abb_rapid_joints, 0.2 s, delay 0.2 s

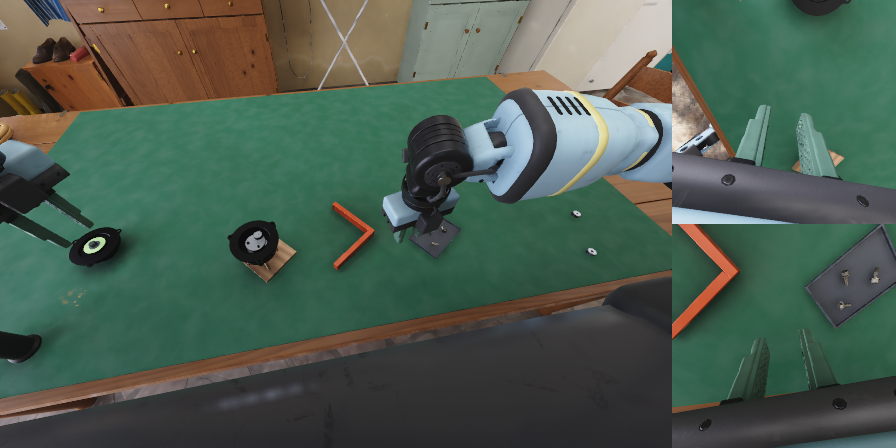R joints 121 46 -99 123 -98 87 69, 431 -202 95, 5 -9 -100, 15 -98 9, 31. L joints 120 66 -80 110 -86 100 104, 469 353 195, 0 -1 -100, 87 -50 0, 27. Torso joints 370. Head -10 55. Camera 199 -13 500, 57 -10 -82, -17 -98 0
T_ROB_R: MoveAbsJ [121.4,46.4,-99.3,123.3,-97.8,87.0,68.8], vmax, fine, tool0;
T_ROB_R: g_MoveTo 30.8;
T_ROB_L: MoveAbsJ [120.4,66.1,-79.8,110.1,-85.6,99.9,104.3], vmax, fine, tool0;
T_ROB_L: g_MoveTo 27.3;
Set_torso [369.6];
Set_head [-10.1,54.9];

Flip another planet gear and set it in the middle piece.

T_ROB_R: MoveAbsJ [120.6,61.3,-100.7,128.8,-102.8,87.2,74.1], vmax, fine, tool0;
T_ROB_L: MoveAbsJ [120.6,66.1,-79.7,110.1,-85.5,100.1,104.3], vmax, fine, tool0;
Set_torso [368.3];
Set_head [-10.0,55.0];
